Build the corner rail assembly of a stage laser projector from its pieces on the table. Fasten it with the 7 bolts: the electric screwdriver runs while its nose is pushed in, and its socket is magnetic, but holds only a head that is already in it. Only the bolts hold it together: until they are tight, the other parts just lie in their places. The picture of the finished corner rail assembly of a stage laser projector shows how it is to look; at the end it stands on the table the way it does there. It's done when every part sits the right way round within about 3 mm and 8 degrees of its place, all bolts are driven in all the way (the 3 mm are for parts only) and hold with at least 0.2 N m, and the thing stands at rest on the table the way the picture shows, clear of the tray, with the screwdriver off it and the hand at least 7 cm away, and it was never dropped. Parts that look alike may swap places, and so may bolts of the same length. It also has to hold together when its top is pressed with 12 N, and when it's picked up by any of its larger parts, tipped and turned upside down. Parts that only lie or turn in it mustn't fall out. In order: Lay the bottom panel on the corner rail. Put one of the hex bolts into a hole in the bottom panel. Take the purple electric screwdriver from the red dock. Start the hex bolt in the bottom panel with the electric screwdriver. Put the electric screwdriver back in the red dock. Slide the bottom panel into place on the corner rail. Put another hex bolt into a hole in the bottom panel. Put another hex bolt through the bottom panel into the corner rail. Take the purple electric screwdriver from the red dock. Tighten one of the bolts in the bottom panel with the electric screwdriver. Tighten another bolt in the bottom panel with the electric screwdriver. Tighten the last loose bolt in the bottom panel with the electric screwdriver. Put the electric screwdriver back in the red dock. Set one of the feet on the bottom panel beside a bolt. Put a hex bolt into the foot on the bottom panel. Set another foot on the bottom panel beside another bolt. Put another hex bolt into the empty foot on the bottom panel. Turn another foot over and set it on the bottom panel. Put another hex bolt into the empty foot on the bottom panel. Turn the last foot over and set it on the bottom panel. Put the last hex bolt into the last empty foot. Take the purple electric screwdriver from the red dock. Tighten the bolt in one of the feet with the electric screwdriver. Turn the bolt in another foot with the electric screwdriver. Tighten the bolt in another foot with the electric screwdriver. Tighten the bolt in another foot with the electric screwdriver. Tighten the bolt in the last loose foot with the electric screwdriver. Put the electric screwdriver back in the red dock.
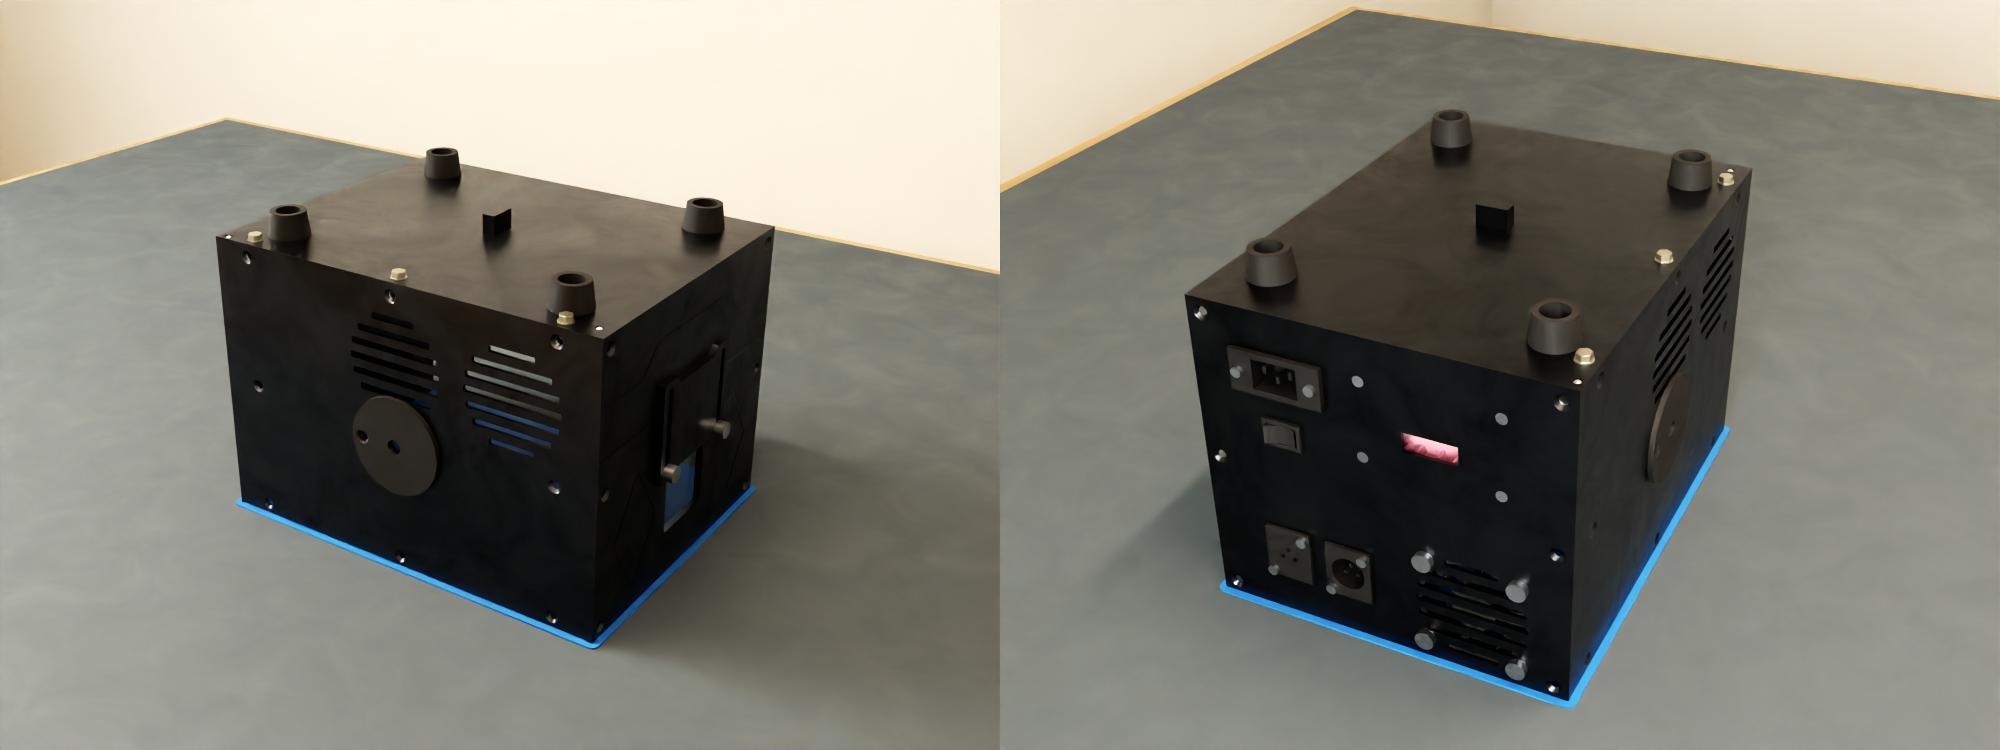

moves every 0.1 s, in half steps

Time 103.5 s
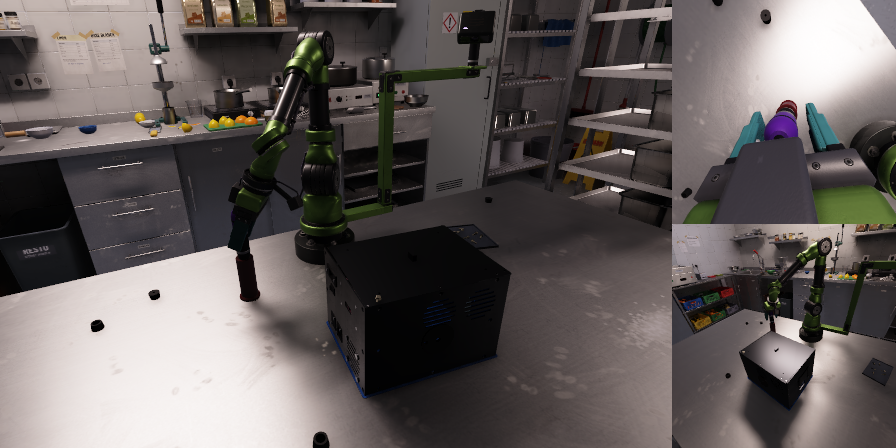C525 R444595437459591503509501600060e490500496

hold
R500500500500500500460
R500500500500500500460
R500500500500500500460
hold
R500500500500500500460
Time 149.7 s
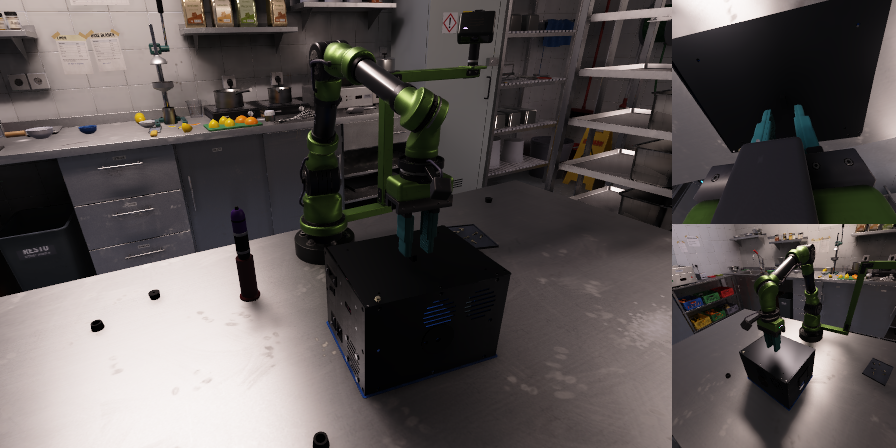C525 R532581393500600499596500529030e499506461

R498518513
R499518510
R500516507500502500500
R499512503
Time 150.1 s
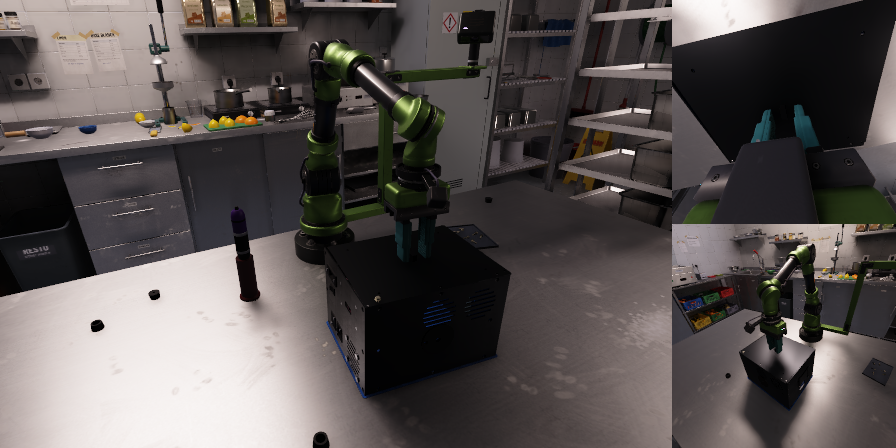C525 R532585395500600500596500528030e498506462

R500510500
hold
hold
R500500500500500500470
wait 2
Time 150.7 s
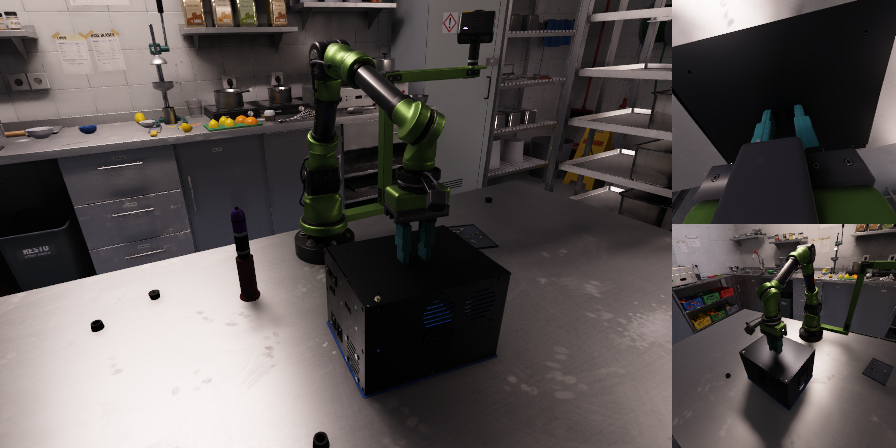C525 R532586395500600500596500528030e498506461

hold
hold
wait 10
R498500501500500500500
hold
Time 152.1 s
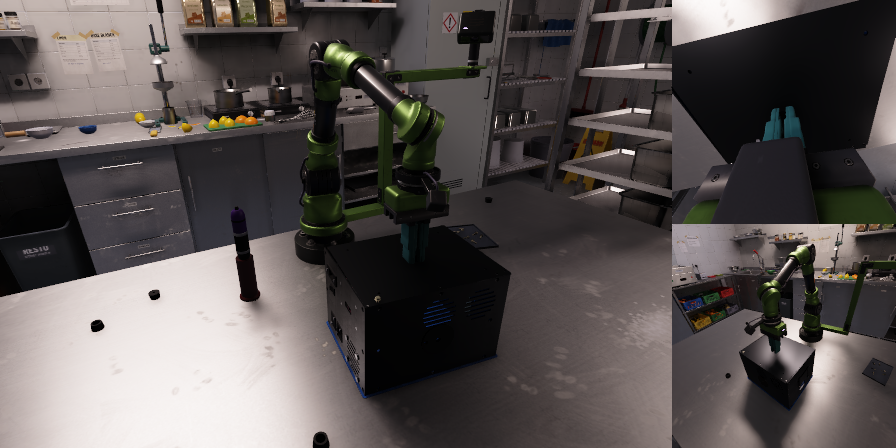C525 R532586395500600500596500529007e498506461

R498500501500498500500
R496498500
R496500500498498501500
hold
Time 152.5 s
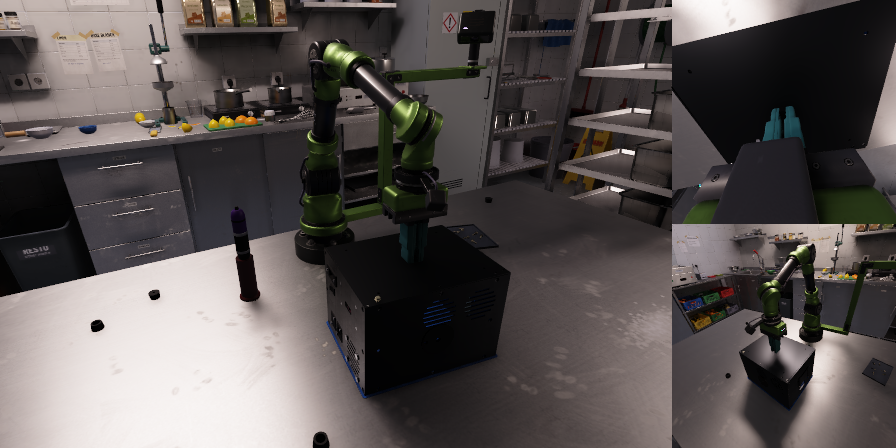C525 R531586395500600500595500530007e498506462

R497502499498500501500
R497504499496500500500
hold
R497506499
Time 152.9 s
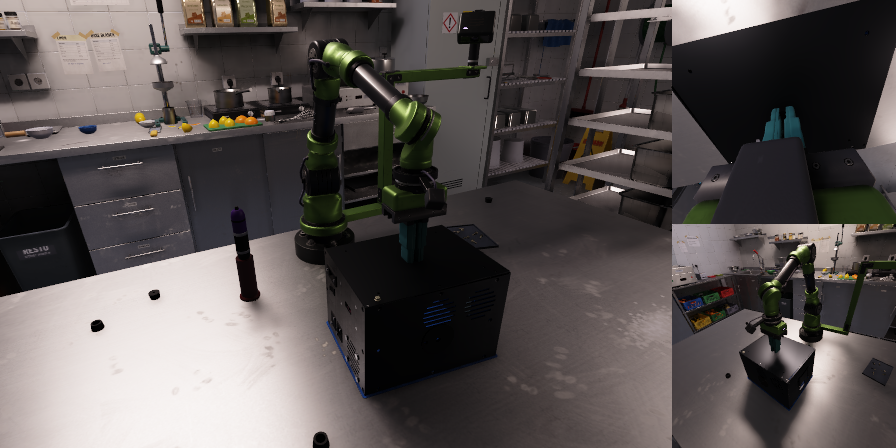C525 R531586395501600498595500530007e498505463

R497506499497502502500
hold
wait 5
R497504499500500500500
R497504499501500502500
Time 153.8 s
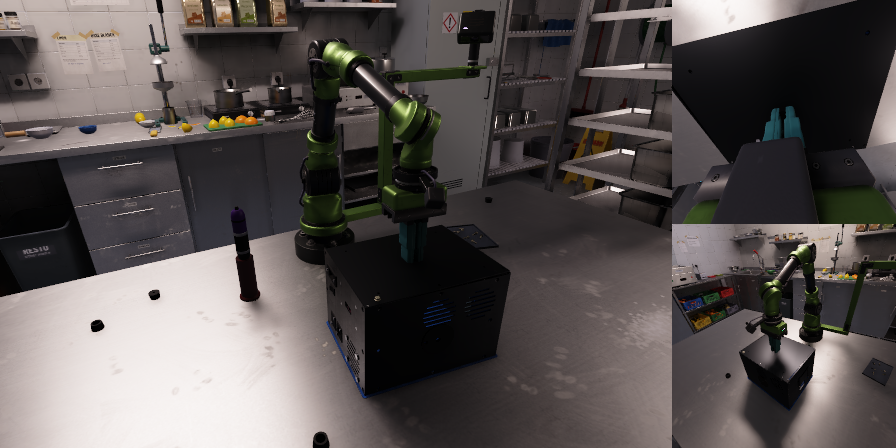C525 R531586395501600497595500530007e498505463

R497502499
R497498499503500501500
R497496499
hold
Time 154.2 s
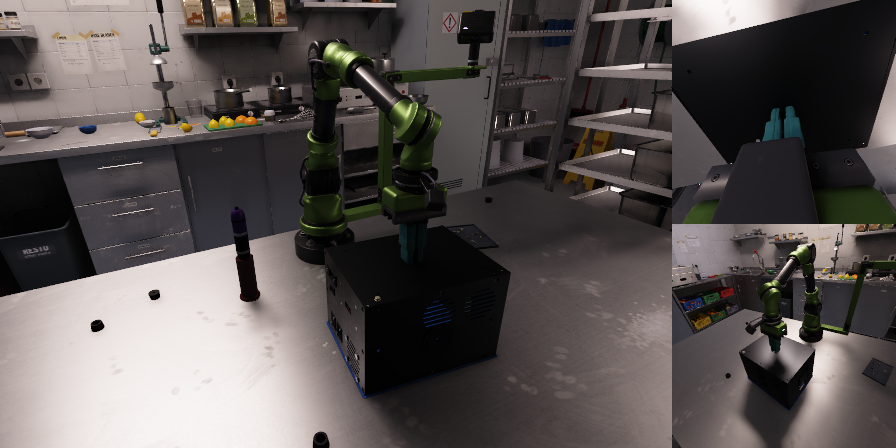C525 R531586395500600499595500531007e498505462

R497500499498502501500
hold
R499502498497502499500
hold
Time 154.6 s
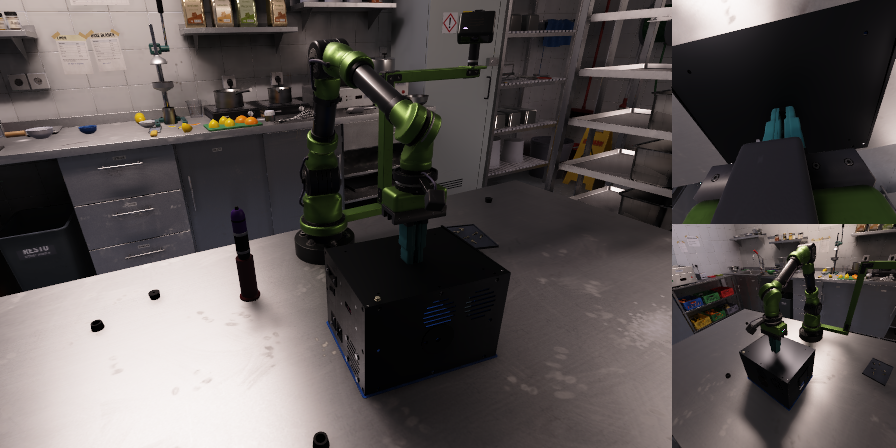C525 R531587395501600497595500531007e498505463

R497500499
hold
hold
hold
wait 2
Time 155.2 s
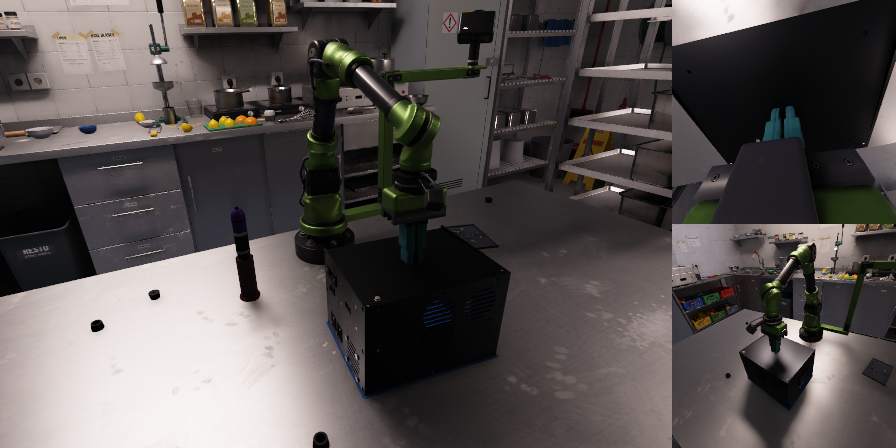C525 R531587395501600497595500531007e498505463

R497500499498502501500
R499502498496502500500
R500504500493502500500
R500504500492502498500
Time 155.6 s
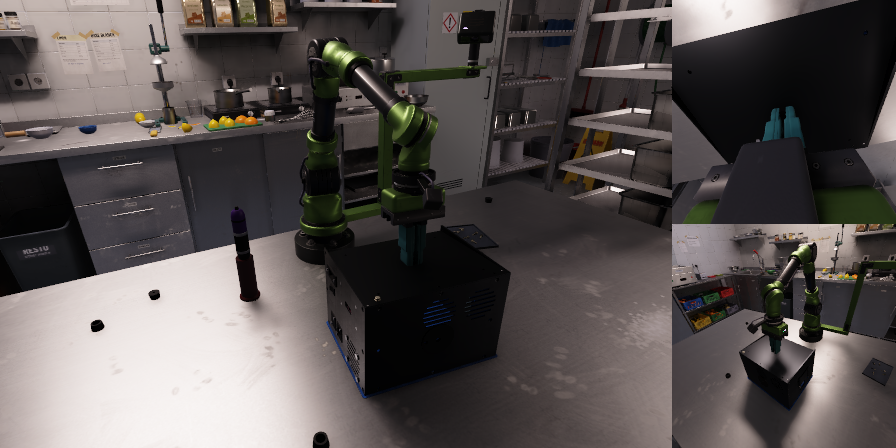C525 R531588395502600493595500530007e498505464

R500504500492502498500
R500504500495500499500
R500502500495500499500
R500502500495500499500
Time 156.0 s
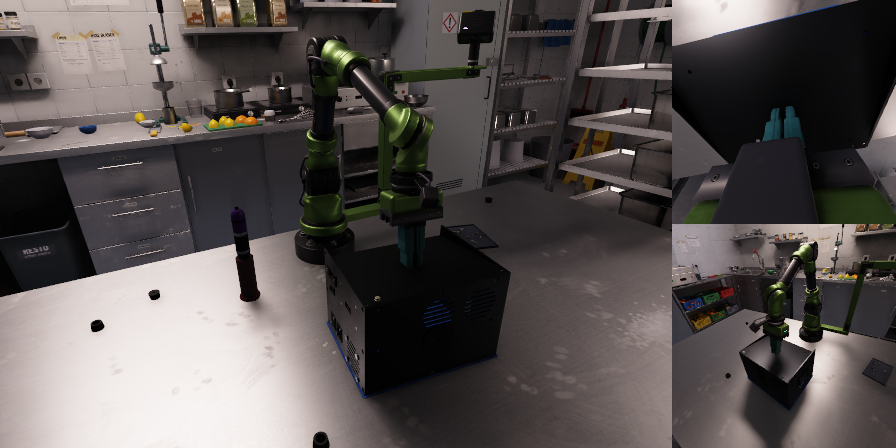C525 R531589395503599488595500530007e497504467

hold
R500500500
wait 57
R500498500500502500514
R500498500500502500513
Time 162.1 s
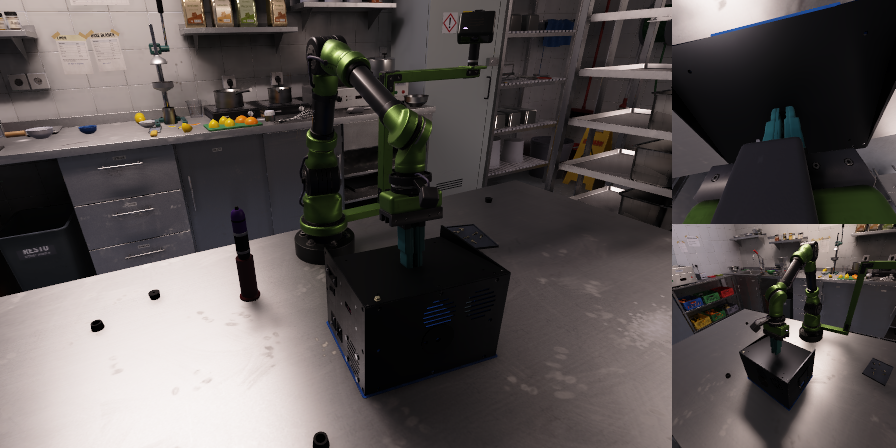C525 R531589395504599487595500530007e497504467

hold
hold
hold
hold
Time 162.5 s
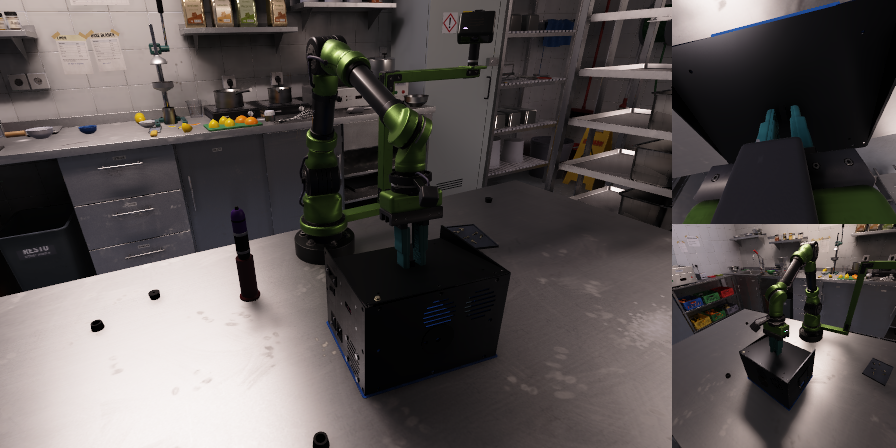C525 R531589395504599487595500530020e497504467

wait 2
R500498500
R501492502
R503484505500498500500
R508476514500494500500
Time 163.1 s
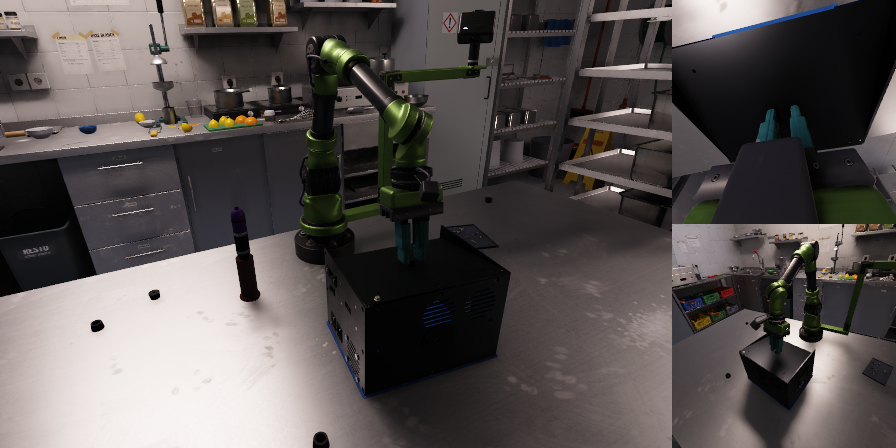C525 R531587396504599487595500530020e497503468

R516472523499488503517
R527472540500478504500
R538474554500470504500
R546480568500462504500
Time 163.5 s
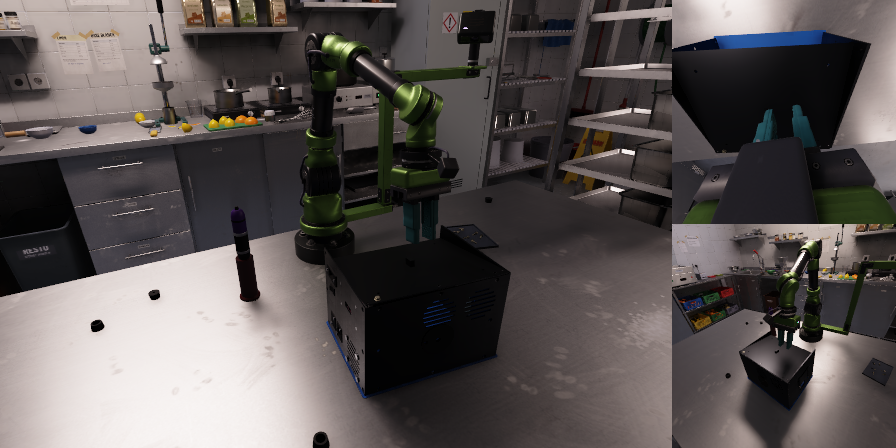C525 R538580405503599487588503547033e496502474

R554486577503456505500
R555492583503452505500
R557498587501452506500
R558502589501452506500
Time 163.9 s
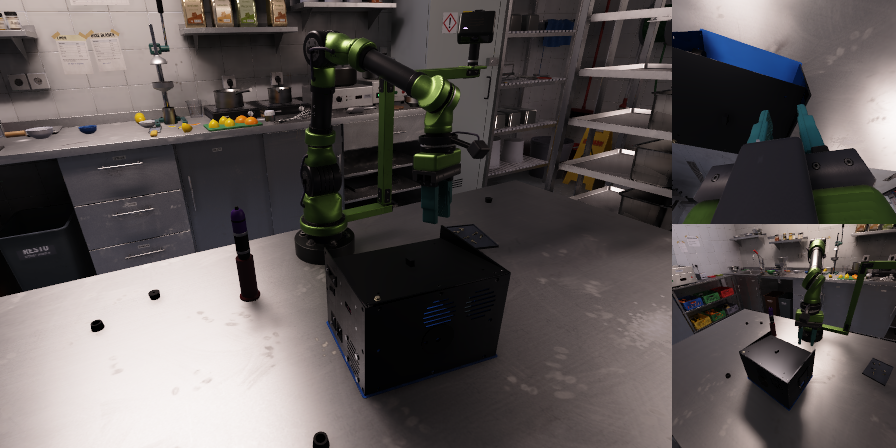C525 R549579423503599489567506574037e495500482

R558506589503452505500
R557508587503452505500
R559510586503454505500
R558514584502454503500
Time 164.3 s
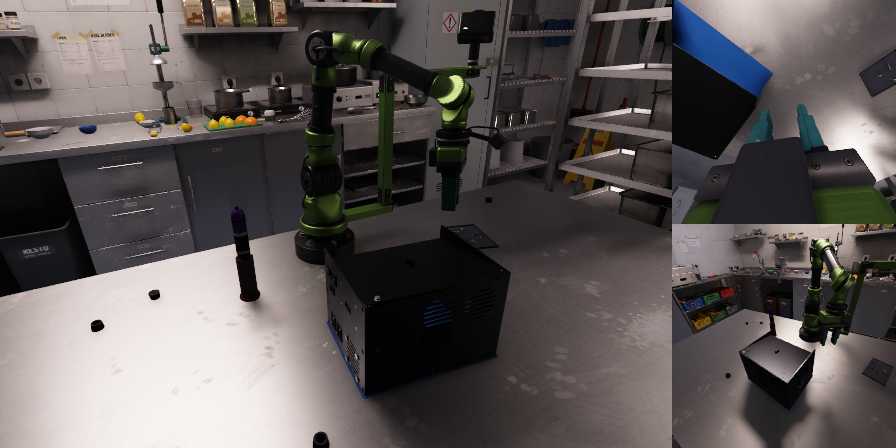C525 R562581442502600492537507593037e496500484

R558516584502452503500
R558518584502452503500
R558522584504454502500
R556526585504454502500
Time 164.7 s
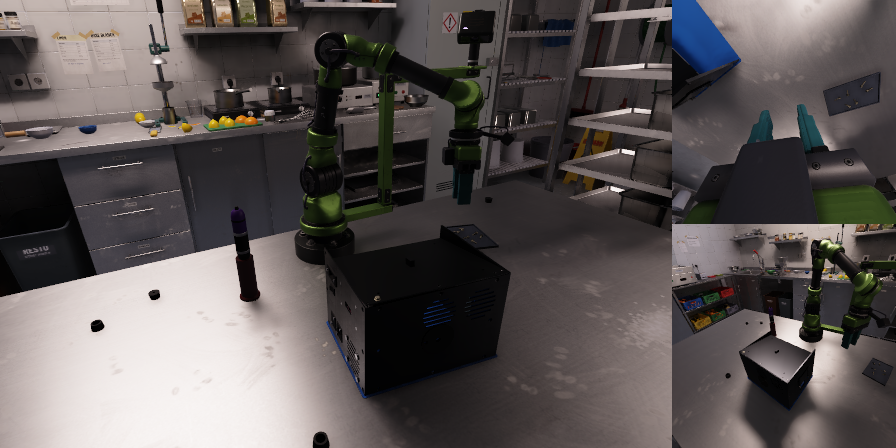C525 R574585460502600494502506600037e501501482

R555528586504454502500
R555530583504454502500
R556534581501454502500
R553540580501454502500e563524469
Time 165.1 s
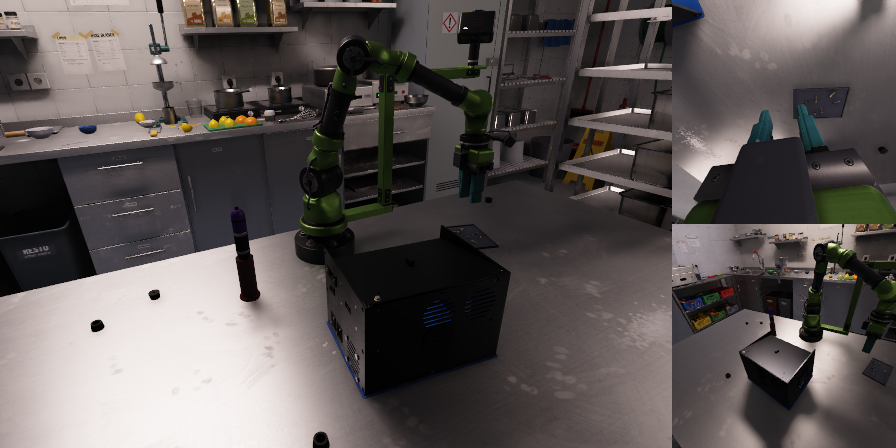C525 R585592478501600495468505595037e511504477

R553544580503454501500
R555550574504456500500
R552554574503456501500
R547560570503458501500
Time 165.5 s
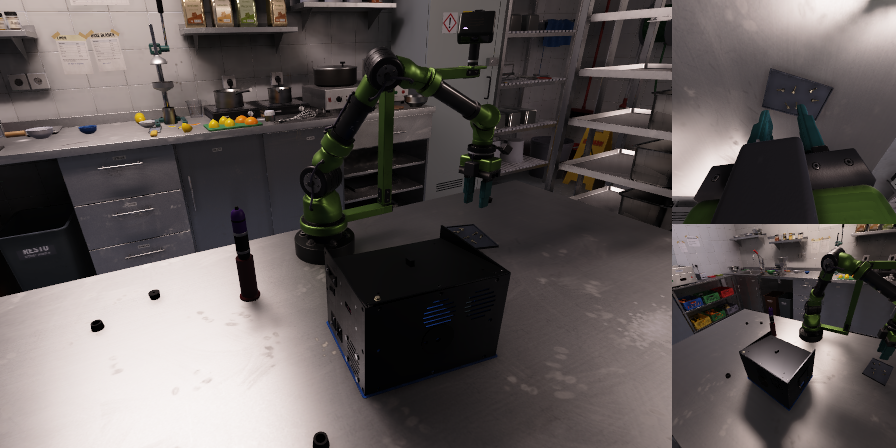C525 R596603495501600498439502579037e527512473

R541564564503462501500
R534566552503468501500
R527560540502474499500
R519550528502480499500
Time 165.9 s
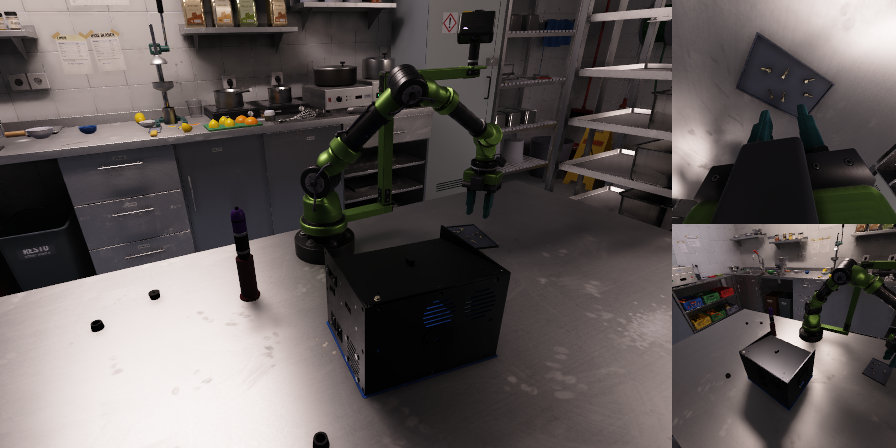C525 R602616506500600499423501564037e540521474

R513538518502488499500
R508526509500494500500
R503514505
R501506502
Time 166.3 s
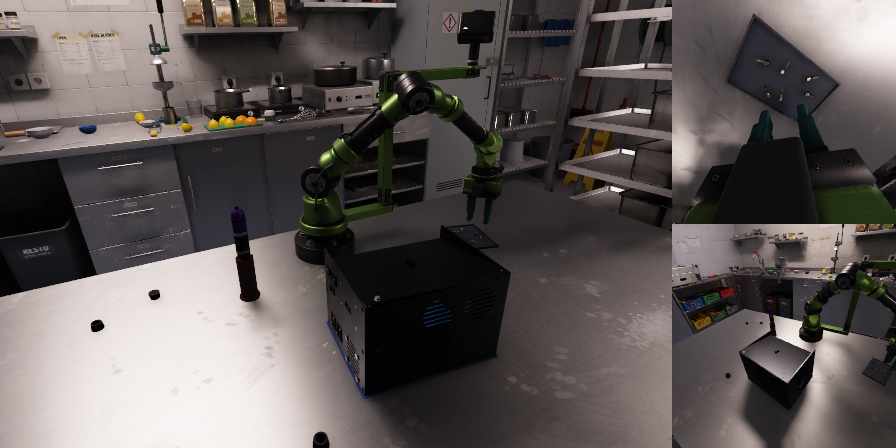C525 R604621508500600499420501560037e545525475

R502502499
hold
R500500500
hold
hold
R500500500
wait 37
R500500500500498500500
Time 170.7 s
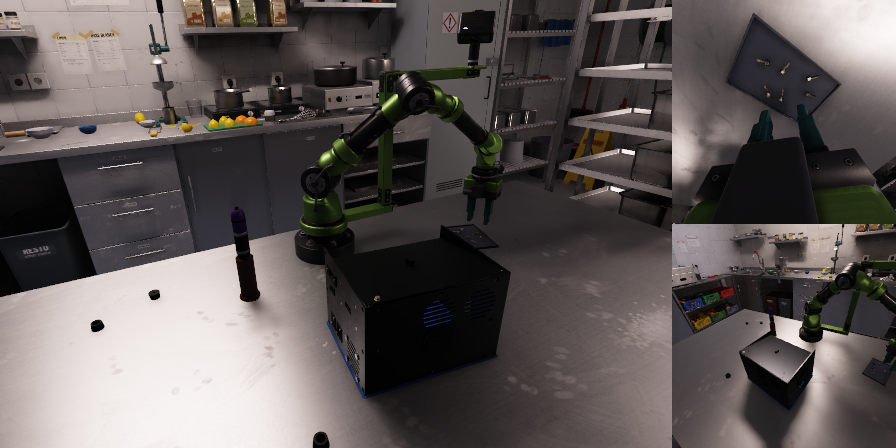C525 R604622508500600499420501560037e545525475

R500500500500496500500e501504490
R498500501500492500500
R497500499500486500500
R496500500500480500500
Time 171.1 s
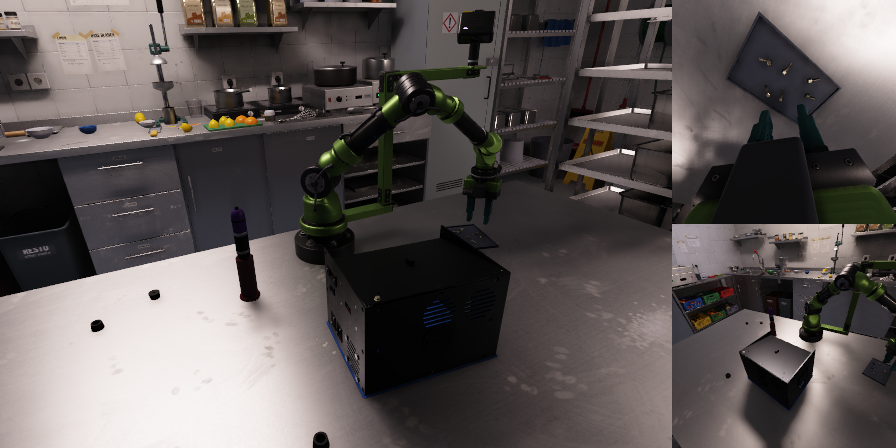C525 R604621508500600499417501555037e545525474

R496500498500476500500
R497500499500478500500
R497500499500484500500
R497502499500492500500
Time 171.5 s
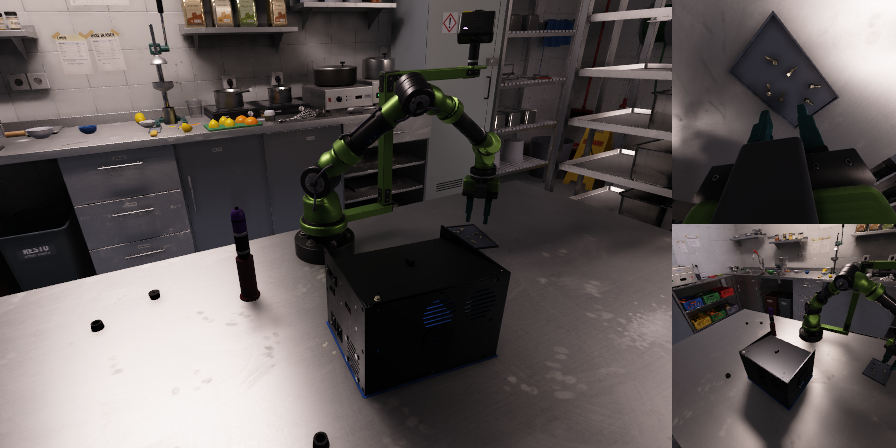C525 R603621507501600500409501542037e545525473

R499500498500496500500
R500500500
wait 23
R500500500500500500478
R500502500
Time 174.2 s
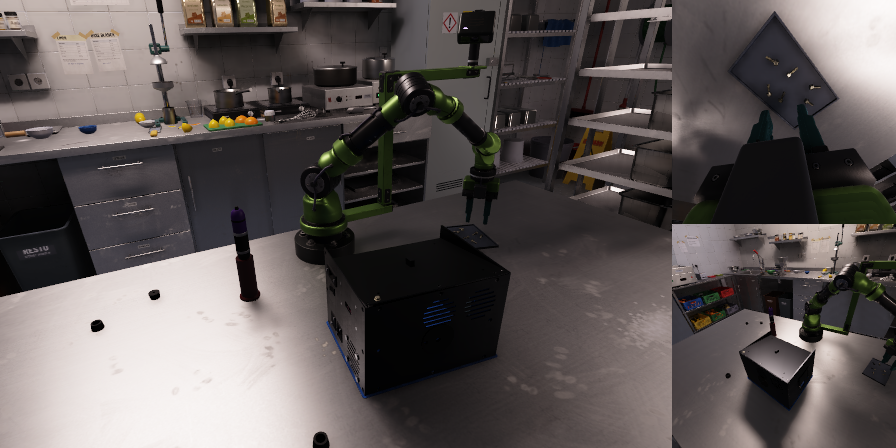C525 R603622507501600500409501541037e545525473

R500504500
R500504500
hold
R502508499
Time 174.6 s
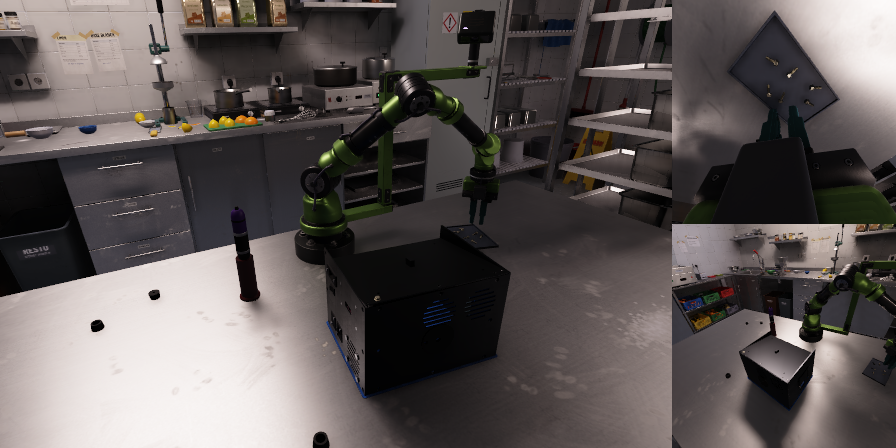C525 R603622507501600500409501541015e545526473

R504520500
R504526500
R503526498
R502522499
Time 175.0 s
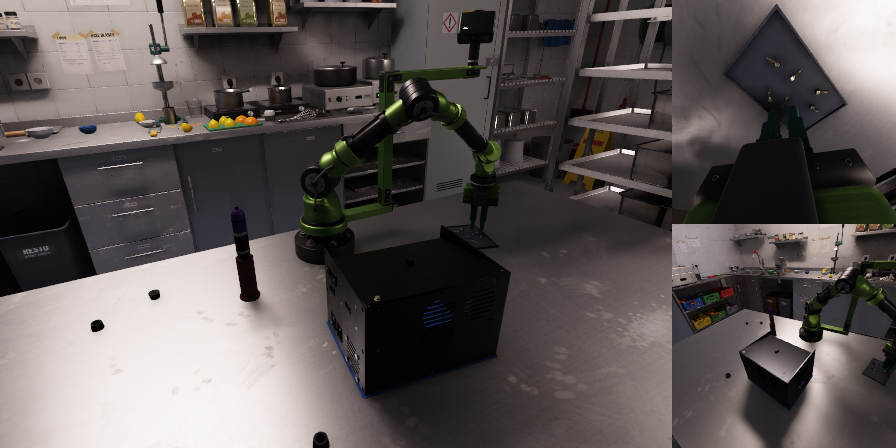C525 R604628507500600500409501541015e547528473

R500518500
R500512500
R500510500
R501506502
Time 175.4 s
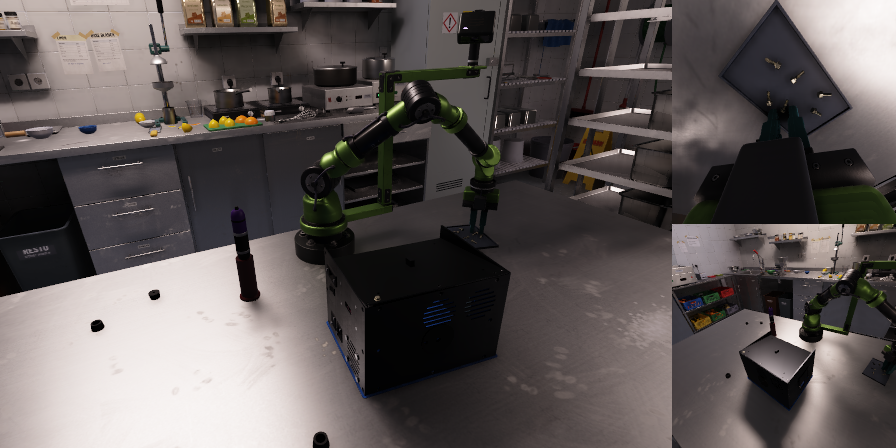C525 R604630507501600500409501541015e548529473

R500504500
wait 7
R500502500
R500500500500500500485
hold
hold
hold
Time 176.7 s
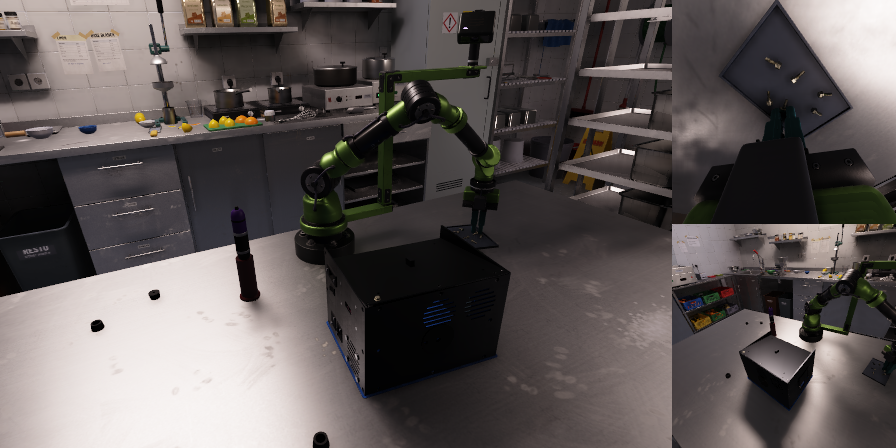C525 R604630507501600500409501541008e548529473

hold
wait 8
R498500501500496500500
R498500501500488500500
R498498501500476500500
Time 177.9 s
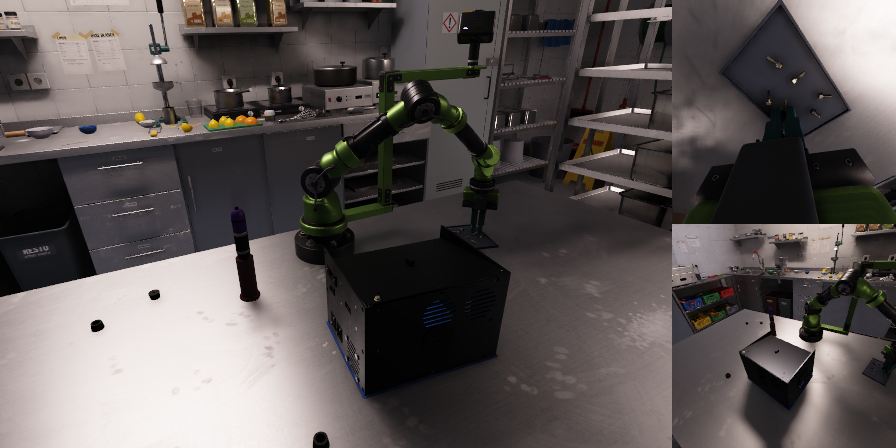C525 R604630507501600500407501537008e548529473

R497498499501468502500
R497498499501466502500
R497498499500464500500
R497498499500464500500e499504487
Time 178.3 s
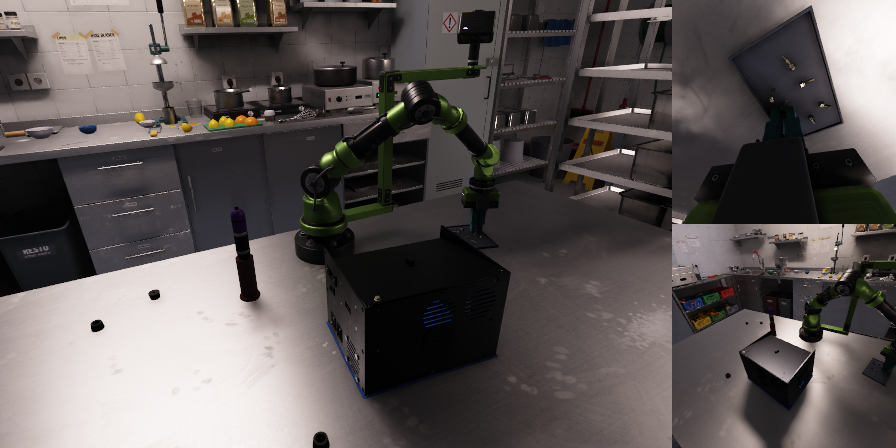C525 R603629507500600500400500510008e548530472

R496498500500464500500
R496500500500464500500
R497500499500464500500
R497502499500464500500
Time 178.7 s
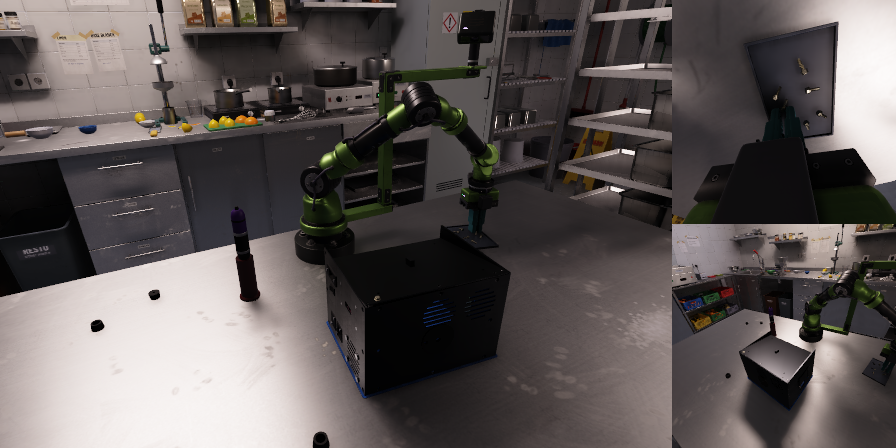C525 R602629507501600500401501483008e548530470

R496502500500464500500
R496502500500466500500
R498502501500468500500
R498502501500478500500
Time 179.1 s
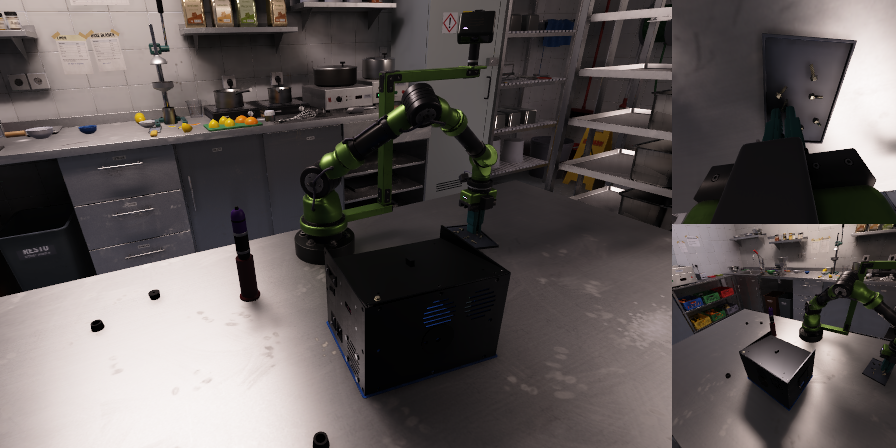C525 R601630507501600500408501460008e548531469

R498500501500488500500
R500500500500494500500
hold
hold
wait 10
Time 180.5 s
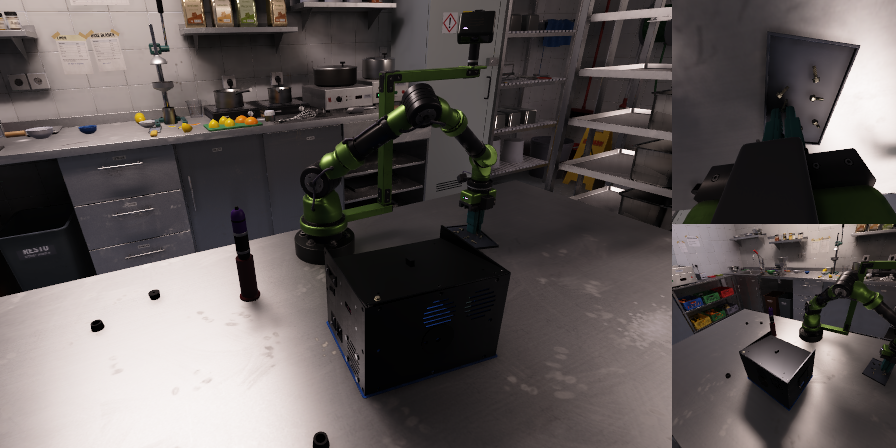C525 R601630507501600500410500456008e548531468

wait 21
R500500500500500500515
R500500500500500500507
hold
hold
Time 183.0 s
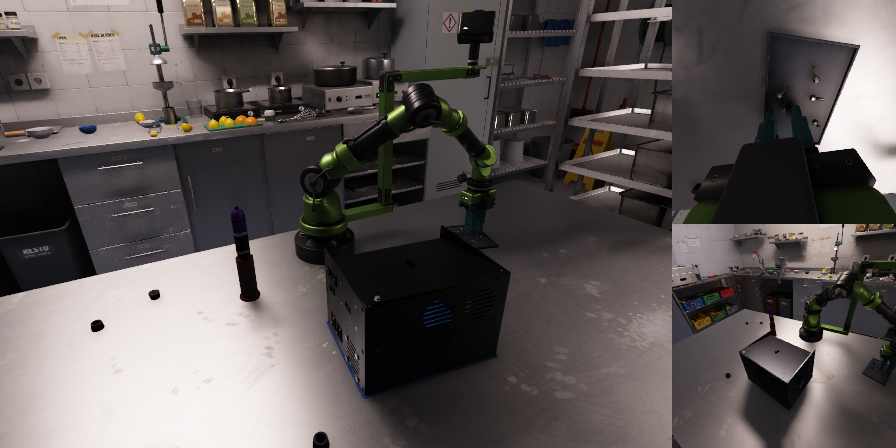C525 R601630507501600500410501456023e548531468

hold
hold
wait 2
R500496500
R500492500500504500500
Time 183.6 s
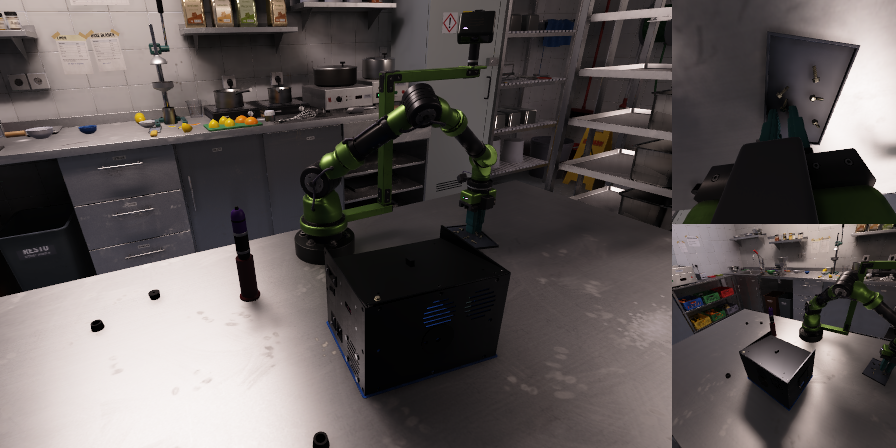C525 R601630507501600500410500456015e548531468

R500488500500508500500
R500482500500516500500
R502476499499526503523e494492501
R502476499499540503500
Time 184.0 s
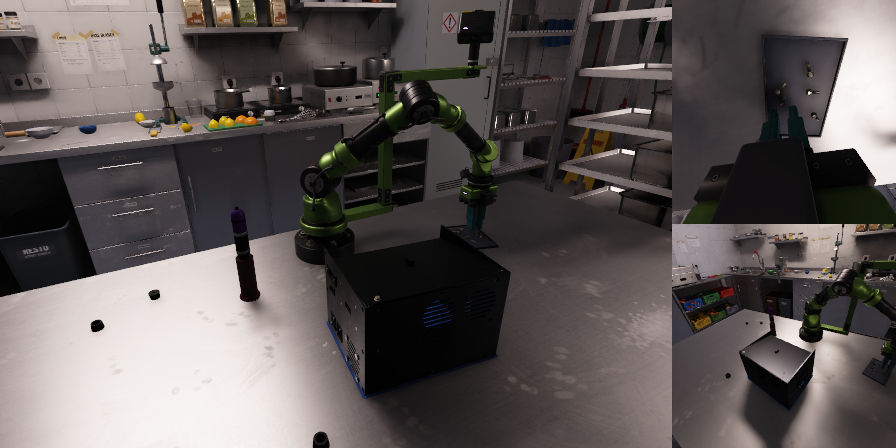C525 R601626507500600500406500467015e546529469

R503480501498548501500
R502484503499550498500
R504488502501546497500
R501492502502536499500
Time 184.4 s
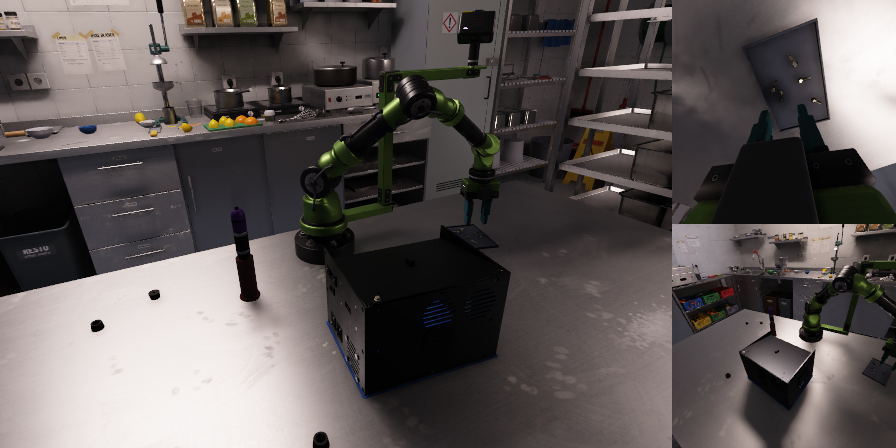C525 R602622508500600500400500498038e545526471

R500494500500524500500
R502498499500512500500
R502500499500506500500
hold
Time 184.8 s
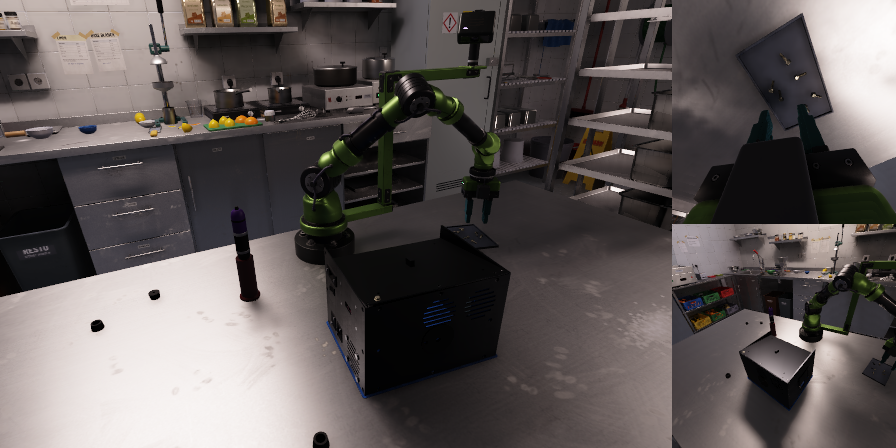C525 R602622507500600500401500514038e545526472

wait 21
R500500500500500500477
R500502500
R500504500
R503512501500502500500
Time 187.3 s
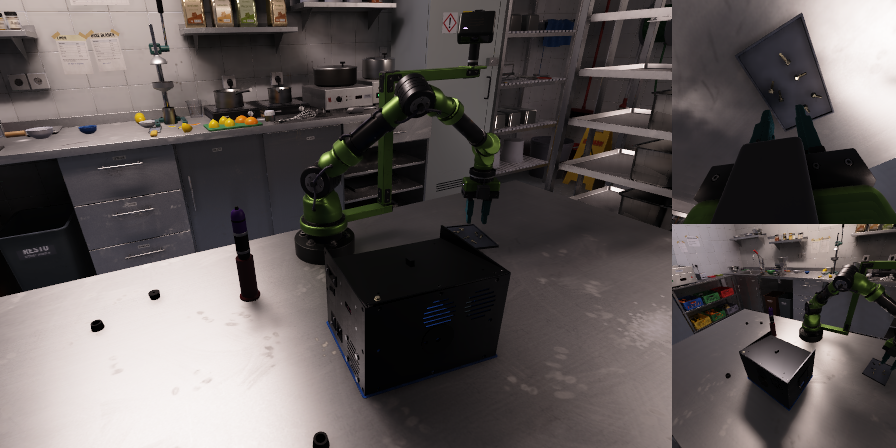C525 R602622507500600500401500514026e545526472

R503520501e510514494
R503524498500504500500
R503526498
R503522498
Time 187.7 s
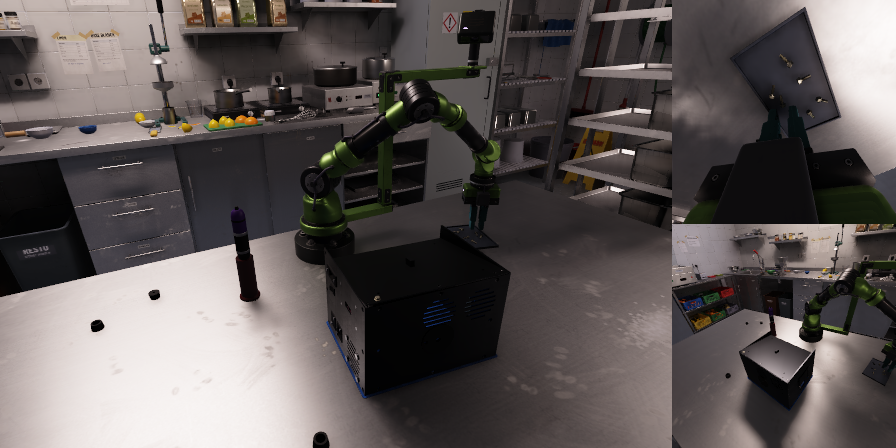C525 R603627507500600500401500517015e547529471

R502518499
R500514500
R500512500
R498510501
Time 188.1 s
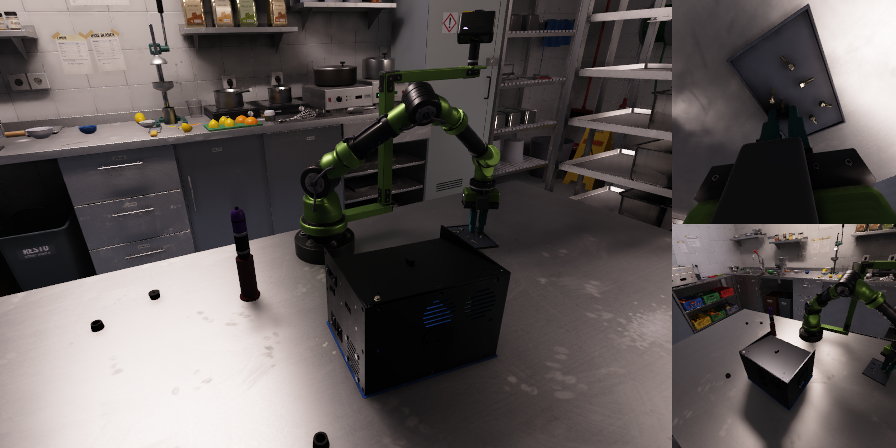C525 R603630507500600500401500517015e548530471

R498508501
R498508501500502500500
R500510500
R500510500500500500500
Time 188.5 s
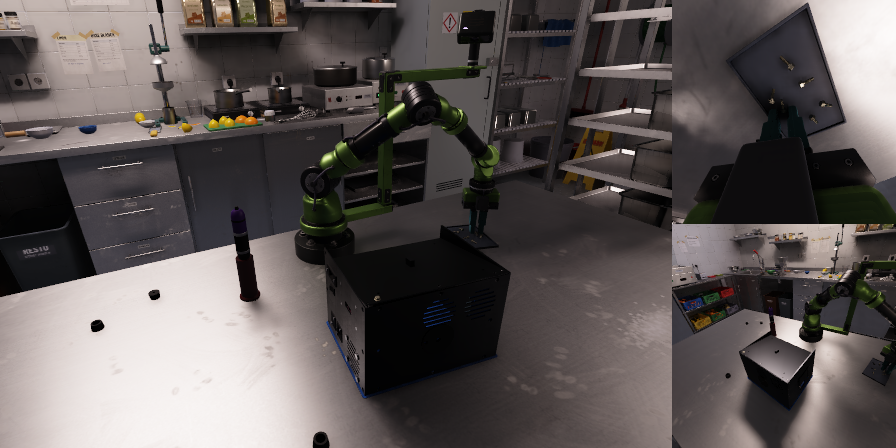C525 R603630507501600500402501518014e548530471

hold
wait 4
R498506501
R500502500501500502486
R500502500
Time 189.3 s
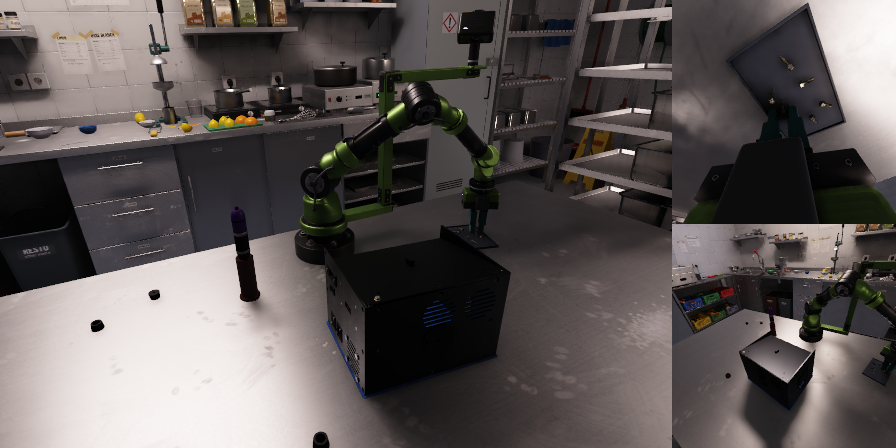C525 R603630507501600500402501517015e548530471

R500502500
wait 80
R498502501
R498500501
R497496499
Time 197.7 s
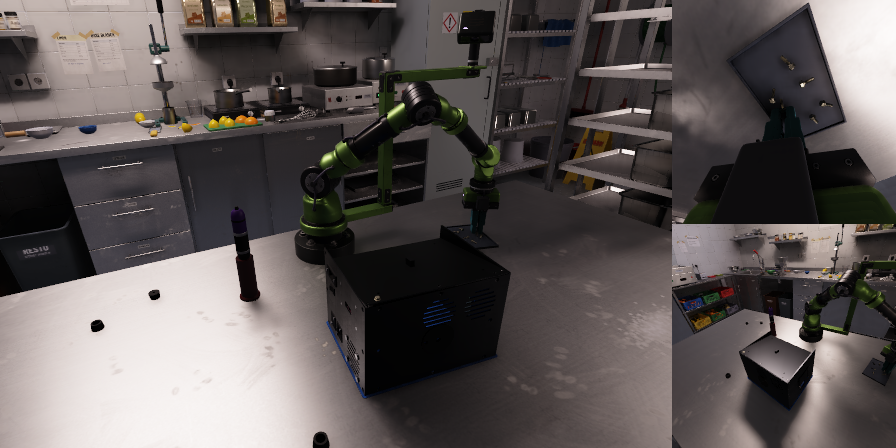C525 R603630507501600500402501517008e548530471

R499488498498498501500
R500476496
R498460489497494502500
R497446476495488503500
